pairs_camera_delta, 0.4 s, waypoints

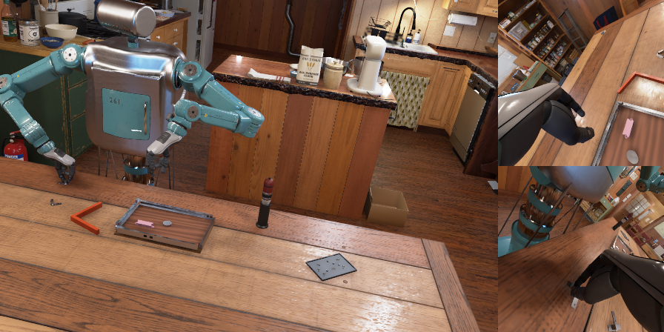R -725 53 1704, -12 89 43, 99 12 4, 0, tips 15 38 125, 16 56 125, 7 45 64. L -298 17 1405, -12 89 44, 63 -27 72, 15, tips 15 -26 125, 15 -68 125, 6 -43 74. Base. Camera 911, 12 -89 -44

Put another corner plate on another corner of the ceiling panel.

R: position x=+27 y=-11 z=-133 rotation rx=-0.3 ry=+2.8 rz=+1.4 grip=+1 thumb thumb_x=+0 thumb_y=+7 thumb_z=-2 index index_x=+1 index_y=-7 index_z=-2 middle middle_x=+0 middle_y=+0 middle_z=+0 | L: position x=+0 y=+0 z=+0 thumb thumb_x=+0 thumb_y=-1 thumb_z=+0 index index_x=+0 index_y=+1 index_z=+0 middle middle_x=+0 middle_y=+0 middle_z=+0
